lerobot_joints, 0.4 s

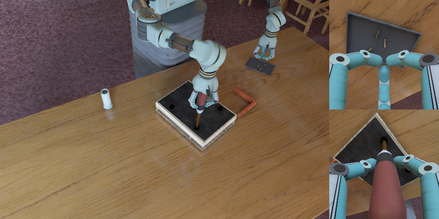R joints 99 31 -96 46 -123 116 -48, 646 -335 228, -1 -2 -100, -91 -41 1, 25, tips 0 -21 145, 23 12 146, -13 7 143. L joints 79 47 -92 94 -128 97 -97, 517 284 60, 0 0 -100, -43 -90 0, 9, tips 0 12 133, 11 -6 133, -11 -6 132. Torso joints 333. Base. Camera 1080 -875 1002, -49 40 -77, 62 78 1
{"right_j1.pos": 98.8, "right_j2.pos": 30.6, "right_j3.pos": -95.9, "right_j4.pos": 46.3, "right_j5.pos": -123.0, "right_j6.pos": 116.1, "right_j7.pos": -47.7, "right_grip.pos": 18, "right_thumb_x.pos": 0.0, "right_thumb_y.pos": -21.4, "right_thumb_z.pos": 144.6, "right_index_x.pos": 22.9, "right_index_y.pos": 11.8, "right_index_z.pos": 145.7, "right_middle_x.pos": -13.1, "right_middle_y.pos": 6.8, "right_middle_z.pos": 143.2, "left_j1.pos": 79.4, "left_j2.pos": 47.5, "left_j3.pos": -91.9, "left_j4.pos": 94.2, "left_j5.pos": -127.5, "left_j6.pos": 96.7, "left_j7.pos": -97.4, "left_grip.pos": 6, "left_thumb_x.pos": 0.0, "left_thumb_y.pos": 12.3, "left_thumb_z.pos": 132.6, "left_index_x.pos": 10.8, "left_index_y.pos": -5.9, "left_index_z.pos": 132.8, "left_middle_x.pos": -10.9, "left_middle_y.pos": -6.2, "left_middle_z.pos": 132.5, "t1.pos": 333.5, "forward.pos": 0.0, "left.pos": 0.0, "turn_left.pos": 0.0}

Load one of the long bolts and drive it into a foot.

{"right_j1.pos": 98.1, "right_j2.pos": 31.3, "right_j3.pos": -95.5, "right_j4.pos": 48.0, "right_j5.pos": -123.1, "right_j6.pos": 115.4, "right_j7.pos": -46.2, "right_grip.pos": 7, "right_thumb_x.pos": 2.0, "right_thumb_y.pos": 1.6, "right_thumb_z.pos": 131.6, "right_index_x.pos": -8.2, "right_index_y.pos": -15.1, "right_index_z.pos": 119.8, "right_middle_x.pos": -0.9, "right_middle_y.pos": 0.2, "right_middle_z.pos": 135.3, "left_j1.pos": 79.4, "left_j2.pos": 47.5, "left_j3.pos": -91.9, "left_j4.pos": 94.3, "left_j5.pos": -127.6, "left_j6.pos": 96.7, "left_j7.pos": -97.4, "left_grip.pos": 6, "left_thumb_x.pos": 0.0, "left_thumb_y.pos": 11.8, "left_thumb_z.pos": 132.4, "left_index_x.pos": 10.4, "left_index_y.pos": -5.6, "left_index_z.pos": 132.4, "left_middle_x.pos": -10.5, "left_middle_y.pos": -5.8, "left_middle_z.pos": 132.1, "t1.pos": 333.5, "forward.pos": 0.1, "left.pos": 0.1, "turn_left.pos": 0.0}
